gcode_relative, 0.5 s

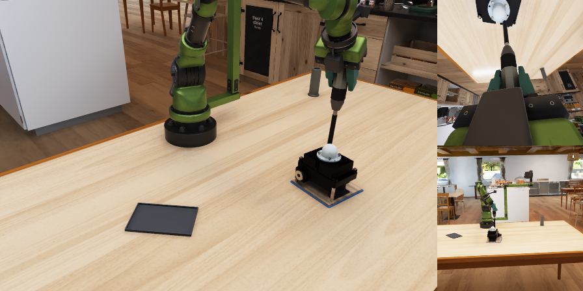R 449 106 276, -12 52 -85, -97 -23 0, 35. Camera 875 -647 553, -66 58 -48, 66 75 0

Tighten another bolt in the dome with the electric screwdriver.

G91 G1 X22.2 Y-32.6 Z9.9 A0.2 B-0.8 C0.0 S0.0
